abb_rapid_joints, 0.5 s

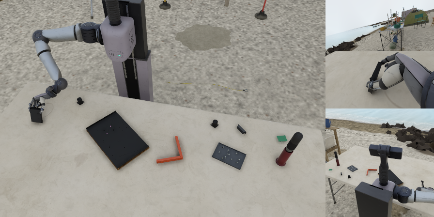R joints 95 75 49 119 1 78 11, 504 -357 72, 88 0 -48, -1 -100 0, 37, tips 12 5 105, 13 71 105, 5 38 53, -9 36 47. Torso joints 703. Base. Camera 1229 541 1125, -64 -15 -76, -22 98 -1
MoveAbsJ [95.5,75.5,49.3,119.5,1.1,77.8,10.6], vmax, fine, tool0;
g_MoveTo 37.1;
Set_thumb [12.3,4.8,104.6];
Set_index [12.6,71.3,105.3];
Set_middle [5.2,37.7,52.9];
Set_ring [-8.7,36.1,46.8];
Set_torso [703.4];
Set_base [0.0,0.0,0.0];

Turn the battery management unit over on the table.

MoveAbsJ [101.0,78.4,49.5,122.6,19.2,78.7,-9.0], vmax, fine, tool0;
g_MoveTo 22.0;
Set_thumb [12.2,21.8,103.6];
Set_index [13.8,55.2,103.7];
Set_middle [5.2,37.8,52.9];
Set_ring [-8.7,36.1,47.0];
Set_base [-0.1,0.2,0.0];
